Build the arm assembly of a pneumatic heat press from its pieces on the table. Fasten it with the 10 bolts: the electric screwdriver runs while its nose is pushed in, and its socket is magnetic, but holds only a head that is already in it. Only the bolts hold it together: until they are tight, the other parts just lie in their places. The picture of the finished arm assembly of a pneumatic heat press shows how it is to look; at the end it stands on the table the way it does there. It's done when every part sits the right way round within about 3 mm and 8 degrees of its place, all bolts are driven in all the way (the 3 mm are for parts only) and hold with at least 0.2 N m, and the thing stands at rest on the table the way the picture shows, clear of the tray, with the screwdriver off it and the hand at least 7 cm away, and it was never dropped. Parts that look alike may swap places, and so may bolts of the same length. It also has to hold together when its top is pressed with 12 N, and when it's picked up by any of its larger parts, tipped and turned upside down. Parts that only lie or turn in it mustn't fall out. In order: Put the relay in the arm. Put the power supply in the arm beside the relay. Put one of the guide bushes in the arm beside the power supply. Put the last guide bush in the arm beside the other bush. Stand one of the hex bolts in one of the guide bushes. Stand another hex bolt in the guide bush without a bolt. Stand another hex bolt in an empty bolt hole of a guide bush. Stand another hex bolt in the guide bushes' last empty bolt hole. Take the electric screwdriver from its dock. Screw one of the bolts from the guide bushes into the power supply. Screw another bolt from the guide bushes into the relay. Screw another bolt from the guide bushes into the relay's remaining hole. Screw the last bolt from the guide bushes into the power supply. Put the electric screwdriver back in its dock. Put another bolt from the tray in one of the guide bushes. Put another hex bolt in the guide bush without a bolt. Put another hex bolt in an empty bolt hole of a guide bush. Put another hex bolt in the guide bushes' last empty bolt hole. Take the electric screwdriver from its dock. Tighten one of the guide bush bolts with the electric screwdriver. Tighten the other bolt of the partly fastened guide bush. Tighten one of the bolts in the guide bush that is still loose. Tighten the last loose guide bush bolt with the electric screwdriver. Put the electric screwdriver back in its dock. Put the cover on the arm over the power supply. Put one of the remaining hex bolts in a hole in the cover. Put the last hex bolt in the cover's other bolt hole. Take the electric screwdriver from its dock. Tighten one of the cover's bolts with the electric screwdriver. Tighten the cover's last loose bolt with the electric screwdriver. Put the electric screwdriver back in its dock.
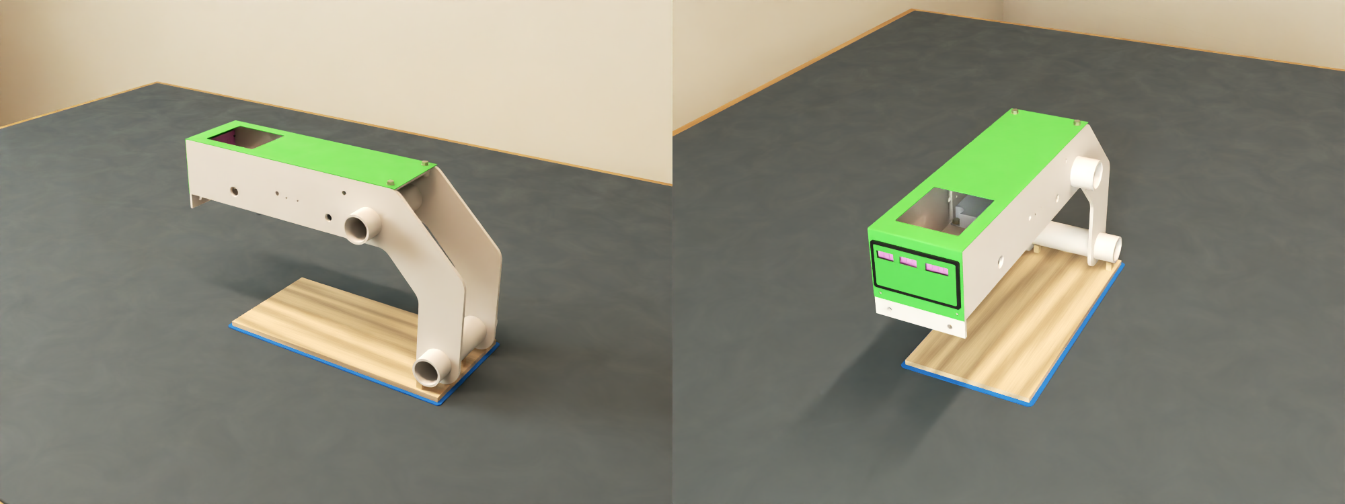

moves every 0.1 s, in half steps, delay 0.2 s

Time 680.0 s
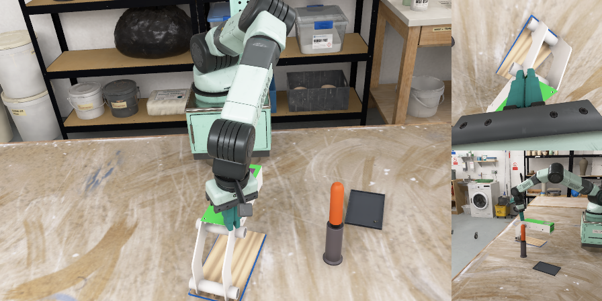C532 R491659426495599515407500464005e518569488

R496504500500540500500
R496504500500540500500
R496504500500540500500
R496504502500540500500
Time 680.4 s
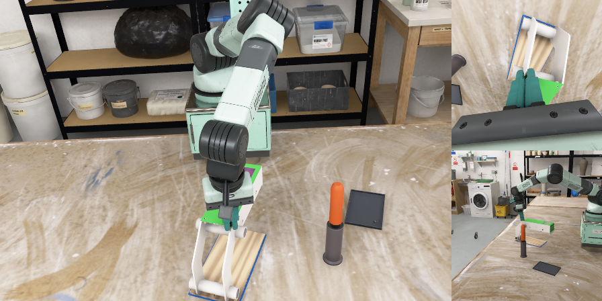C532 R491659425499599515400500493005e517570487

R496506502500538500500
R496506502500526500500
hold
hold
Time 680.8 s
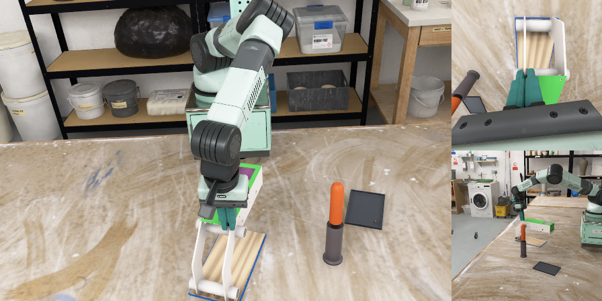C532 R490659425503599514402501518005e517570487

hold
R498506502500500502500e478484500
R500504502
R500502502
R500500502
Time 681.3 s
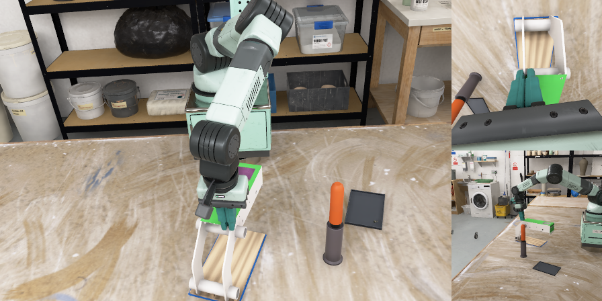C532 R490659425503599514402500519005e514568487

hold
R500498502
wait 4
R500498502502500500514
R500498502502500500510
hold
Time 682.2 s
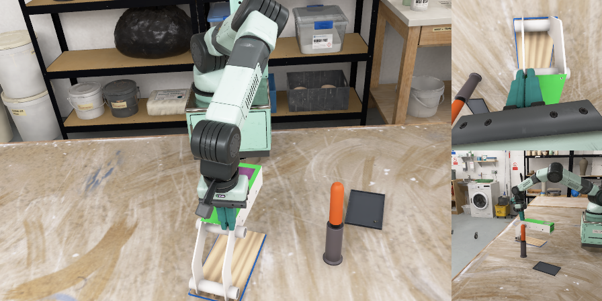C532 R490659425503599514402500519005e514568487

R500500500
hold
hold
R500498500
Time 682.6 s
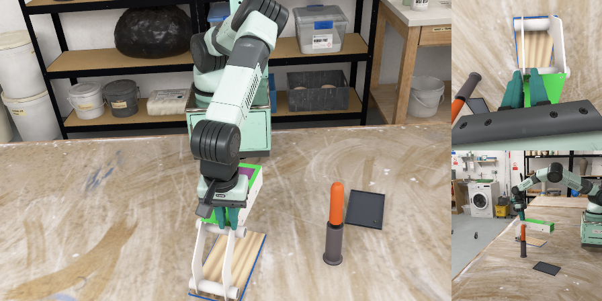C532 R490659426503599515402500519015e514568487

R500490500
R500478500500500500509
R500472500
R500470500
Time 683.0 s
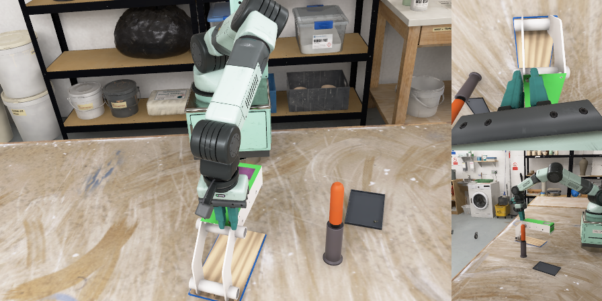C532 R490658426503599515402500519015e514567487

R500480500
hold
hold
hold
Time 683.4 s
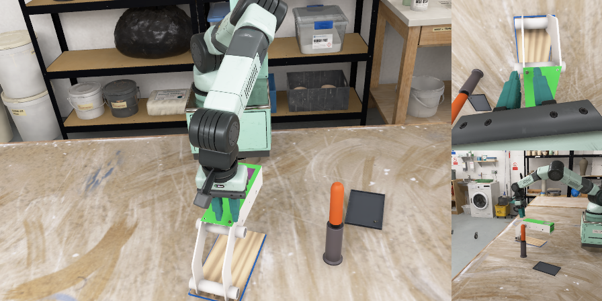C532 R490653426503599515402500519024e514565488

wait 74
R500498502500498500500
R509492513494482501500
R522486526488462501500
R542494547484448499500
R556508563484444499500
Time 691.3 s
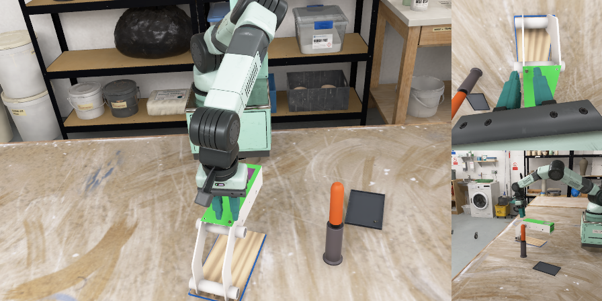C532 R491652428501599512401500510024e516560493

R567520572486442499500
R567526572490444499500
R571532572494444499500
R570536566498446500500
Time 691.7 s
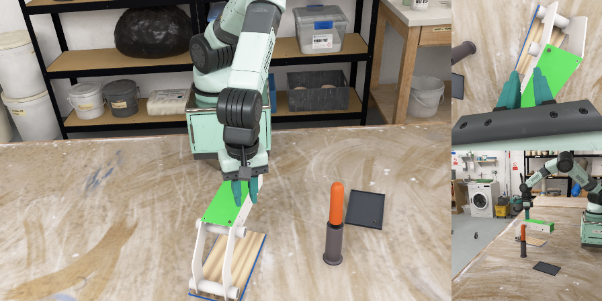C532 R503654441500600501405500469024e521548506

R574540566500444500500
R574544562502444500500
R577546554500444500500
R580548547498444498500
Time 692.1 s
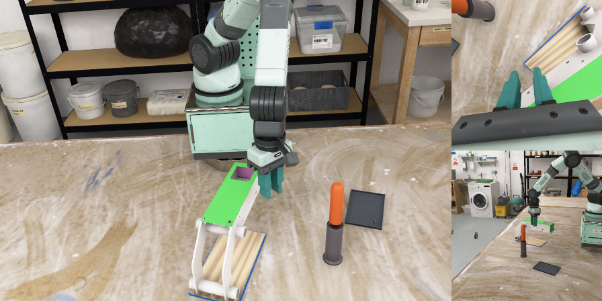C532 R519662455500600499426499433024e525545512

R586548539497446492500
R591548530497446488500
R596546522494446482500
R600546517496448478500
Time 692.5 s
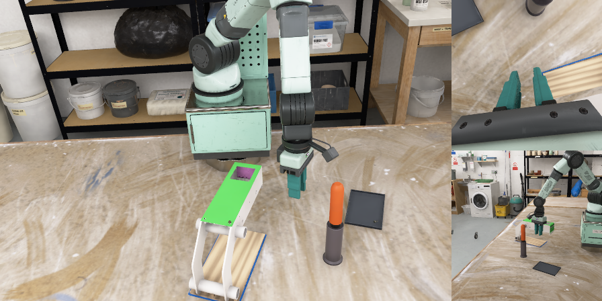C532 R537673465503600498459500409024e529548512

R600540513498450474500
R603536511500452472500
R605534507502454472500
R609534505502454472500
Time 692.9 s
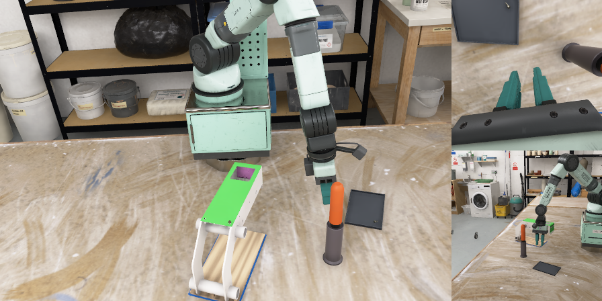C532 R558682469520598500498501400024e526555502

R605534503504456476500
R595532502504460480500
R566538502505472486500
R532540499503486492500
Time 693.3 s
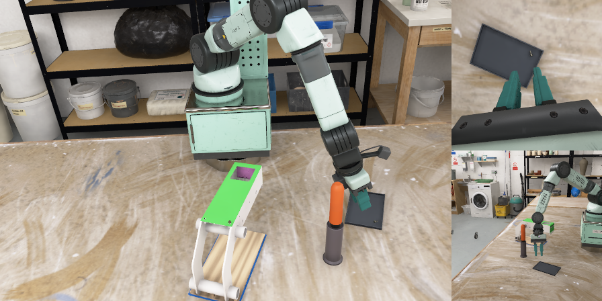C532 R581690470535593511531500405024e527569492

R510532499
R502520498
R500512500
R500508500
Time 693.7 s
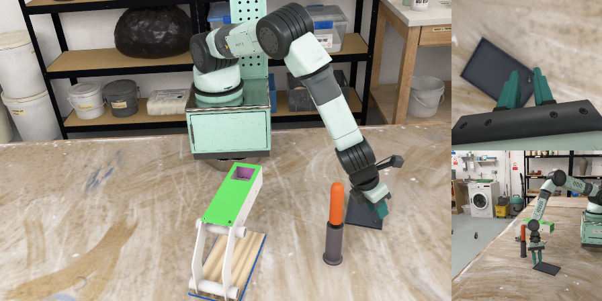C532 R588697470539591517540500408024e528577489

hold
hold
hold
hold
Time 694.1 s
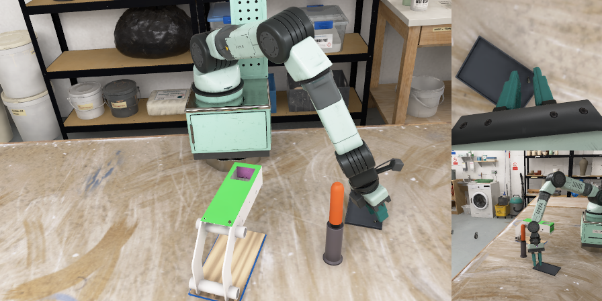C532 R588698470539591517540500408024e528578489

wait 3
R500500500500500500486
R500504500500502500500
R500508500500504500500
R500510500500504500500
R500510500
R500510500
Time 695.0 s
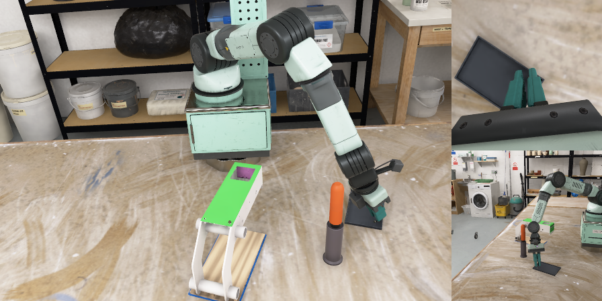C532 R588699470539591516538500408010e528579488

R500510500
R500508500
R500506500
R500506498
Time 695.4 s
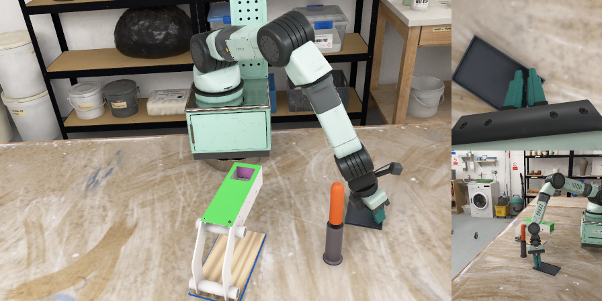C532 R588702470539591516538500407010e528581488

hold
R500504500
R500504500
R500500500
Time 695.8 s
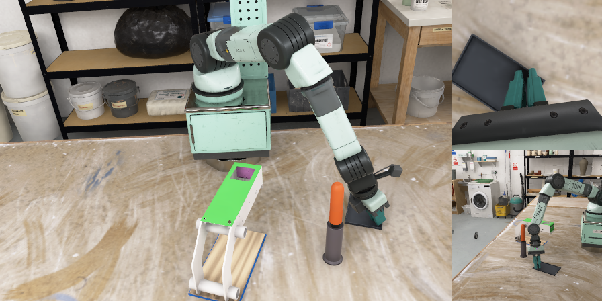C532 R588703470539591516538500407010e528581487

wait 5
R500500500500500500490
hold
hold
hold
hold
R500494500
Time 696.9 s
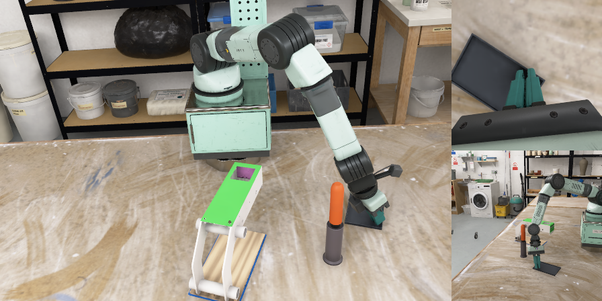C532 R588703470539591516538500407006e528581487

R500484500
R500478500
R500478502
R500484502
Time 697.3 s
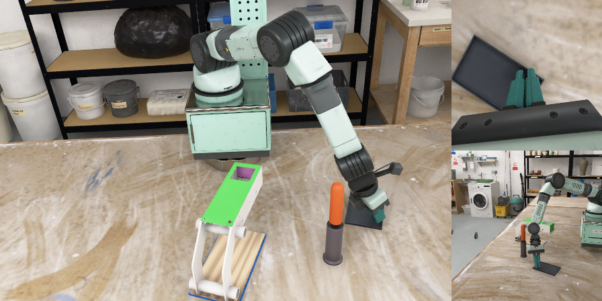C532 R588700470539591516538500407006e528579488

R500492500
hold
hold
hold
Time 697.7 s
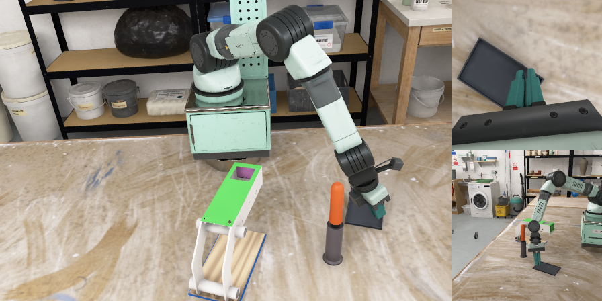C532 R588698470539591516538500407006e528577489

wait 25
R500500502
R499500516500484500500
R497498532500464500500
R494496547500450500500
R493496555500442500500
R491496559500440500500
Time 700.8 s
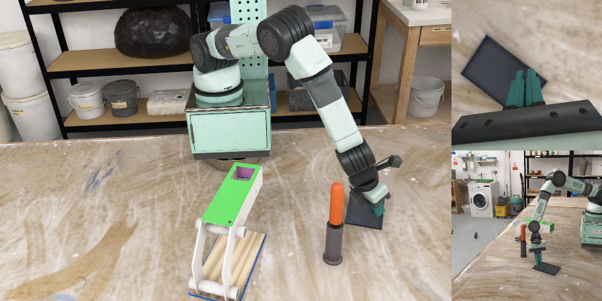C532 R587697475536591522553499415006e529577489

R491494557500440502500
R489494555500440502500
R489494553500440500500
R488496551502440500500
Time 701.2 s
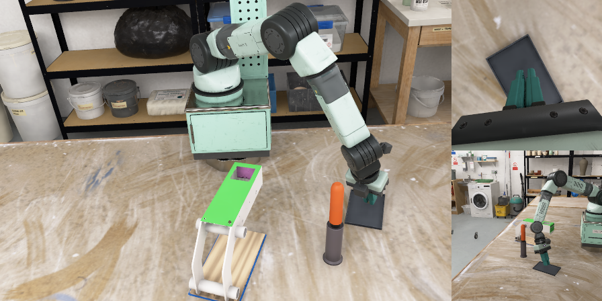C532 R585696487523591535584499446006e532576492

R488498551500440500500
R491512535500458500500
R498526518500480500500
R499528506500494502500
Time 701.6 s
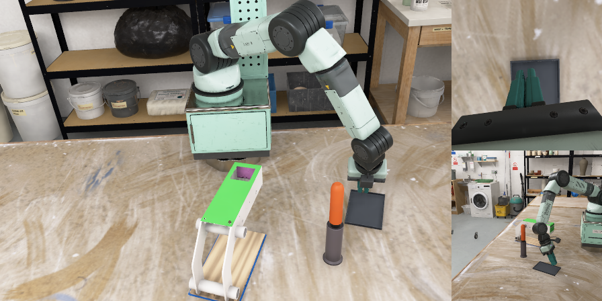C532 R583696498506591541599499487006e537577495

R500520502
R500510500500500500500
R500506500
hold
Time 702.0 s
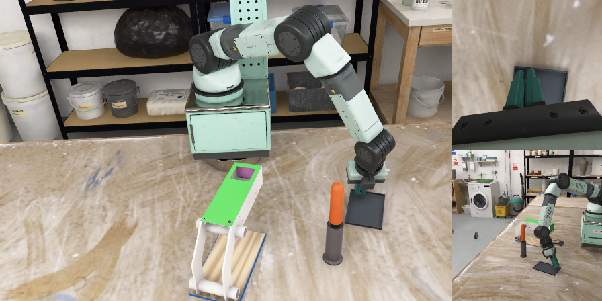C532 R583701499503591542600500492006e539581495

hold
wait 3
R500502500
R500506500
R500508500
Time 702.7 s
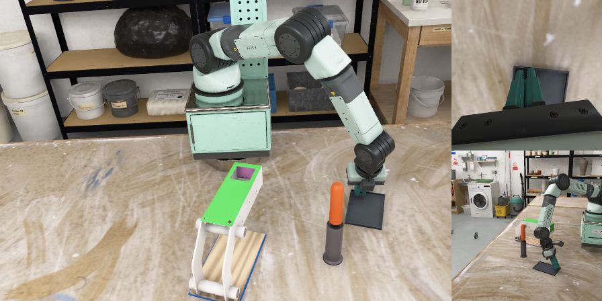C532 R583701499504591542600500492006e539581495

R500506500
R500504500
R500504500
R500500500
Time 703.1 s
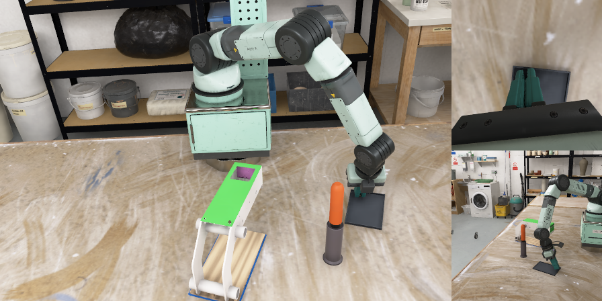C532 R583703499503591542600500492006e539582495

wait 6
R500500500500500500514
R500500500500500500510
hold
hold
hold
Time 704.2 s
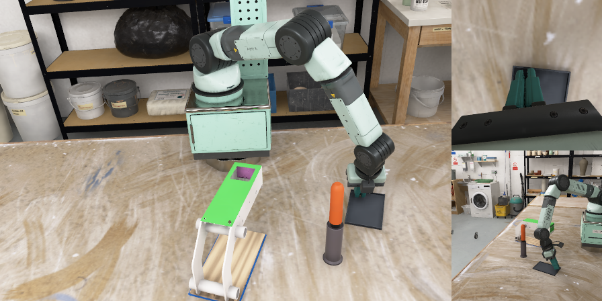C532 R583703499504591542600500492019e539582495

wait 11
R500490500502500500508
R500470502504500500500
R500458502516500499500
R500458500536500497500
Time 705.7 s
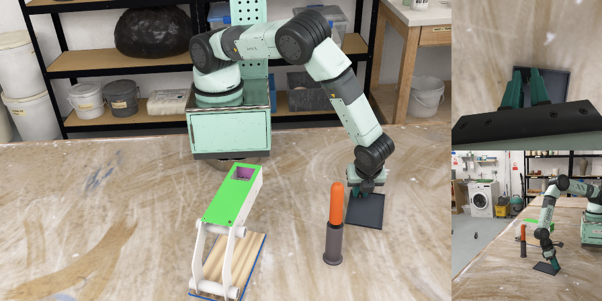C532 R583701499504590543600500492016e538580495

R498472496554500497500
R500496496562500497500
R499512494562500495500
R499516494554500495500
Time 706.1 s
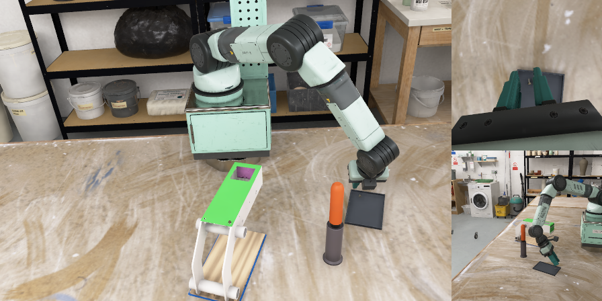C532 R583694499505574567600500492024e532593486

R499512494542500496500
R498508496528500498500
R498504498518500498500
R500502500510500499500
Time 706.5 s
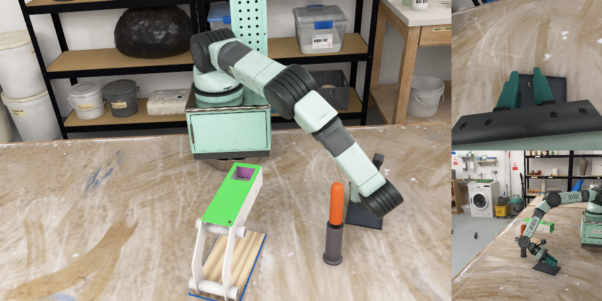C532 R582696497507547588600500492024e530616484

R500502500506500499500
hold
hold
hold
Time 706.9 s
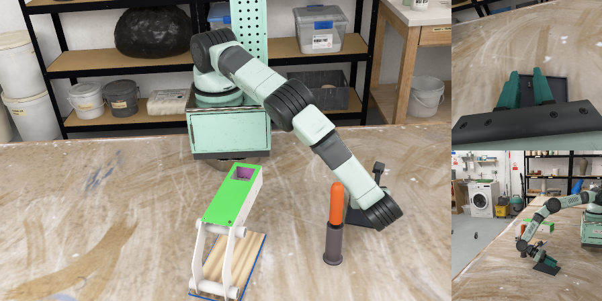C532 R582697497507540591600500492024e530621484

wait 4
R500500500500500500486
R502504502
R504508502
R502510502
R500510500
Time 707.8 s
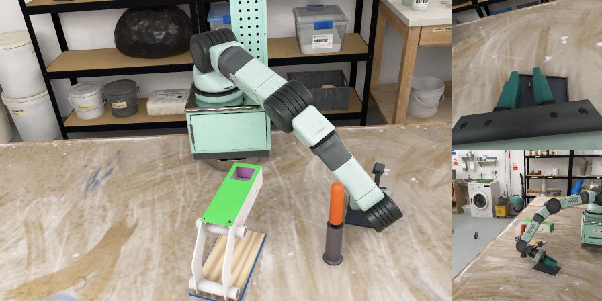C532 R583697497507540591600500492011e531622485

R500512500
R500510500
R500508500
R500506498
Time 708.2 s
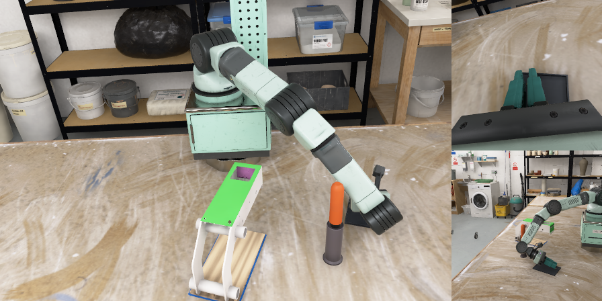C532 R583699497507540591600500492010e531624485

R500506500
R500504500
R500504500
R498504500
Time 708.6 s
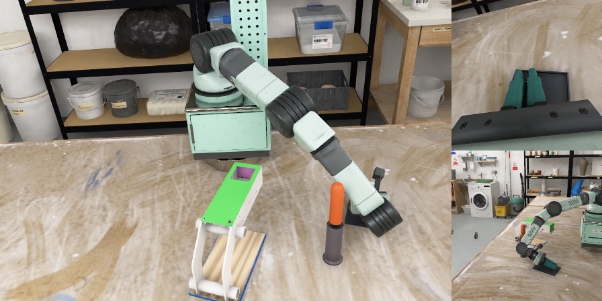C532 R583701497507540591600500492010e531625486

hold
R500500500
hold
hold
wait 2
